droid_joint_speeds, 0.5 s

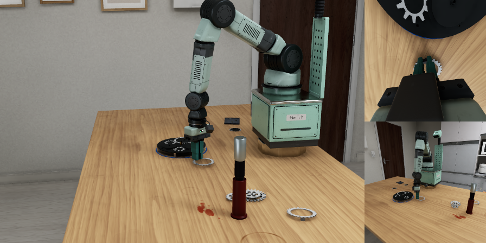R joints -24 54 -8 121 52 8 24, 369 80 24, 0 0 -100, -84 -55 0, 11. Camera 613 1656 594, -11 -96 -26, -99 12 -2

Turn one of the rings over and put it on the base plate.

[-0.23, -0.21, -0.49, 0.00, -0.04, 0.45, 0.44, 1.00]
